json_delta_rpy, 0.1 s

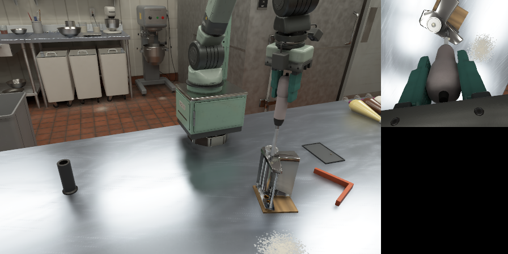R 475 -19 368, -5 13 -99, 93 35 -1, 35. Camera 975 -466 579, -84 32 -44, 35 94 1

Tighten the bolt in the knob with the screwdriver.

{"arm": {"position": {"x": -7.2, "y": 3.8, "z": 2.4}, "grip": 0.27}}
